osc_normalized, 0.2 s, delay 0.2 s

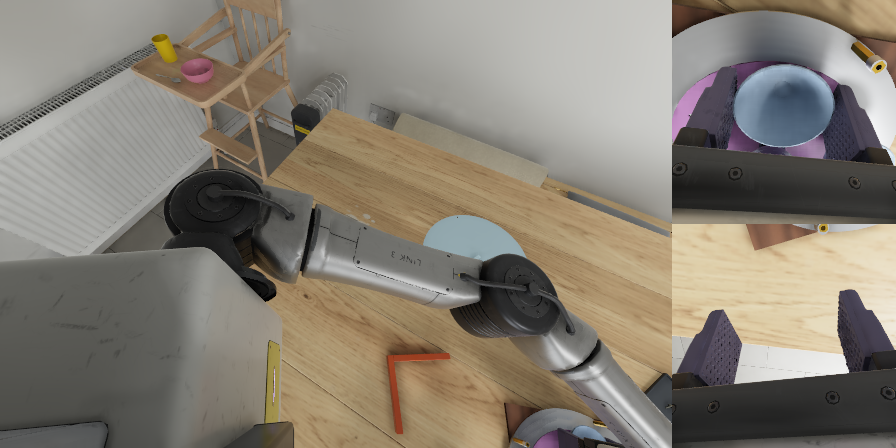R 455 -305 108, 7 20 -98, 95 -32 0, 76. L 601 -87 43, 4 16 -99, 97 -25 0, 66. Base. Camera 165 66 632, 4 49 -87, 100 -8 0

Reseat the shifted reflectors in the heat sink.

[0.000, 0.000, 0.000, 0.000, 0.000, 0.000, -0.62, 0.000, 0.000, 0.000, 0.000, 0.000, 0.000, -0.73, 0.000, 0.000, 0.000]
